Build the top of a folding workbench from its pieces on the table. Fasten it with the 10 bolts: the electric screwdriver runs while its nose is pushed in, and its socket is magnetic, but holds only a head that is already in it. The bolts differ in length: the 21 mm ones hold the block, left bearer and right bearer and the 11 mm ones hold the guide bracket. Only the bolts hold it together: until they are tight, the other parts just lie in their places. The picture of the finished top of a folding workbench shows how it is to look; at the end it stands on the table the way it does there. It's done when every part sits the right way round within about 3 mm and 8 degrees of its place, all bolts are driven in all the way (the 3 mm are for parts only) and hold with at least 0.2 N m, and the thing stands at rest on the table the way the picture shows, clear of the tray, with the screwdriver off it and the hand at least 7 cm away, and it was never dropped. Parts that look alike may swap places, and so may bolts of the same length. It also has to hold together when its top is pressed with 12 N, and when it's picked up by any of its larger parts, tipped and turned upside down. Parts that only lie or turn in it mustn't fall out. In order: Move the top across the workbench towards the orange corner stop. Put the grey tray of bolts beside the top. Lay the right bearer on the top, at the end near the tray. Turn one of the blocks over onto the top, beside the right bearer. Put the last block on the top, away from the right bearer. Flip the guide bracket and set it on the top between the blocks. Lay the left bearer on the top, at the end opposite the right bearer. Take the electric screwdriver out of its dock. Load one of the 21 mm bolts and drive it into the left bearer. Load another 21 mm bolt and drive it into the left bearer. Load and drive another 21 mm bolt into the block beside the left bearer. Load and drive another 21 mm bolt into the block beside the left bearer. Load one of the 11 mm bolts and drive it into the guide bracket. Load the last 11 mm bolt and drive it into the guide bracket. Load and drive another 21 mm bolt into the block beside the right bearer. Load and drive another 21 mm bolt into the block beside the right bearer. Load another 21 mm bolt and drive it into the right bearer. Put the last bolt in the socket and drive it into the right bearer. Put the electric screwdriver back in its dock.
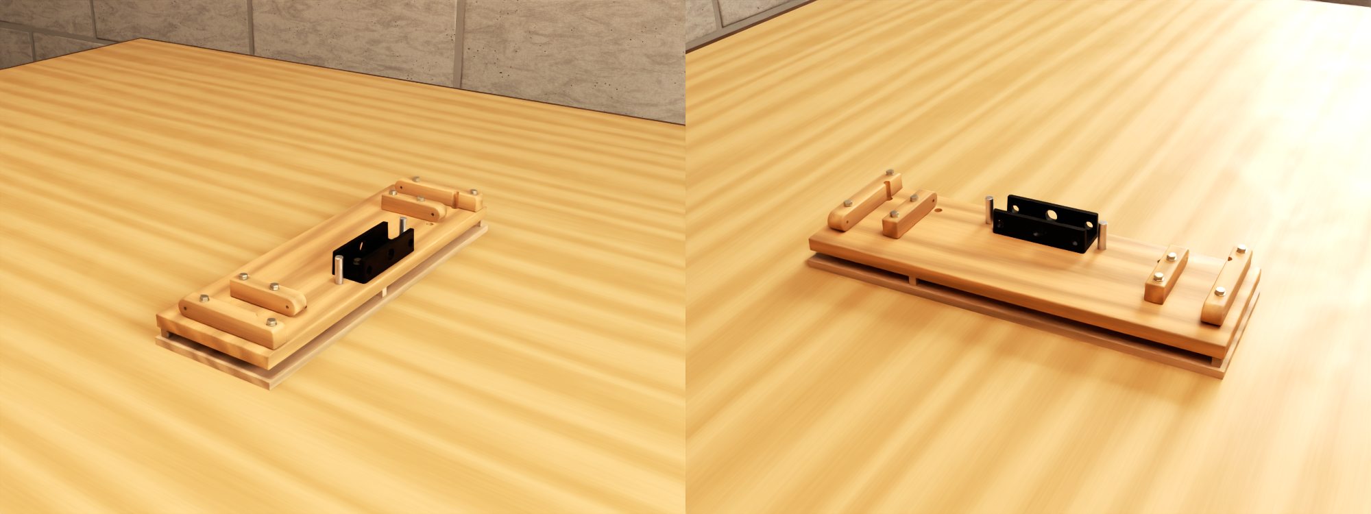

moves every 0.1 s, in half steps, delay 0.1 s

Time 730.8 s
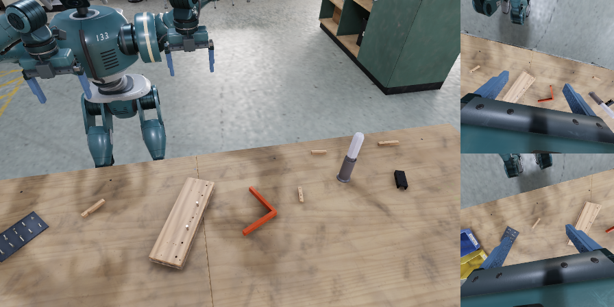C545 R389611417501600499599500517110e325588437 L472612453500600499598500517110e489570525

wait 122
L503498499498500499500
L505496498496500500500
L507496499493500501500
L508494497489500500500e502504516
L510492496487500499500
L513488495486500498500e504504521
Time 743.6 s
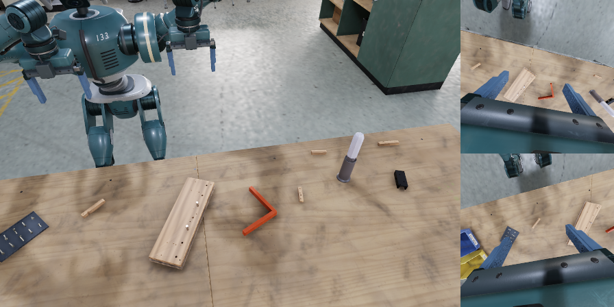C545 R389611417501600499599500517110e325588437 L473611453500600493598501517110e490571528

L516488494483500499500
L518484493478500500500e507512529
L519482491477500499500
L521478491475500498500e508516534
L522478490472502499500e509520536
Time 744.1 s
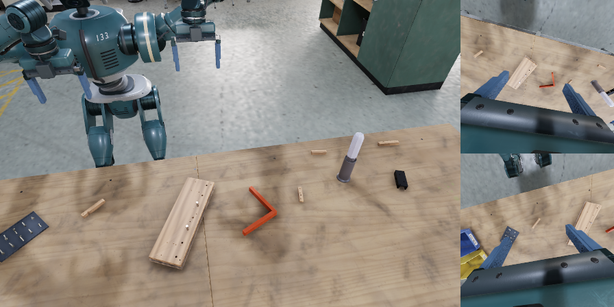C545 R389611417501600499599500517110e324588437 L478607451501597475598503517110e492575535

L520474489468502498500
L521472487467502497500e509530534
L520468484465504496500e509530534
L518464484462506497500e511536531
L516460483460508496500e513542527
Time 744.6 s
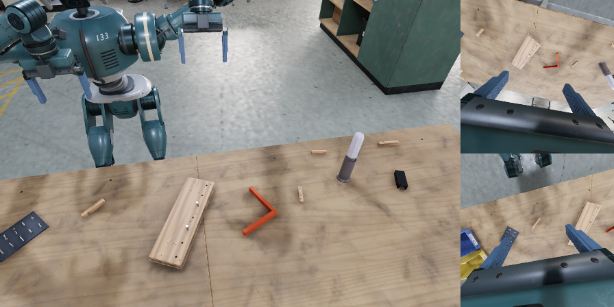C545 R389610417501600499599500517110e324588437 L483599447502585448599505513110e495583544

L513460479459510494500e514546523
L509458473456512490500e515550517
L502456464451518484500e516556509
L492456453445524475500e518562499
L474452443439530465500e521566485
